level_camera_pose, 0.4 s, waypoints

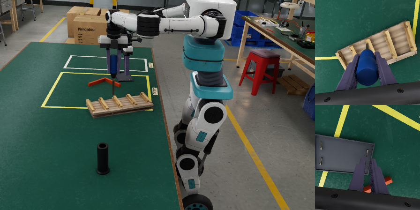R -138 673 1700, 4 99 -13, 32 -14 -94, 12. L -177 540 1389, 0 100 0, 98 0 17, 35. Base. Camera 724, 3 46 89, 100 -7 0
R465668675504599487532486406012 L456635597500600500598500517035 B500500500

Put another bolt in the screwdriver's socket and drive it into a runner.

L456636597500600501598500518000
